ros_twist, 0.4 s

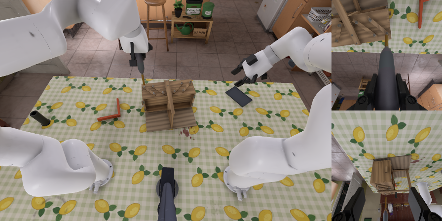R 480 -326 254, 0 57 -82, -100 -1 0, 75. L 486 147 369, 34 1 -94, -3 100 0, 32. Camera -89 3 796, 55 2 -83, 4 -100 0

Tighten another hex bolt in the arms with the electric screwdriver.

right_twist: {linear: {x: 0.000, y: 0.000, z: 0.000}, angular: {x: 0.00, y: 0.00, z: 0.00}}
right_gripper: {position: 0.075}
left_twist: {linear: {x: 0.000, y: 0.000, z: 0.000}, angular: {x: 0.00, y: 0.00, z: 0.00}}
left_gripper: {position: 0.001}
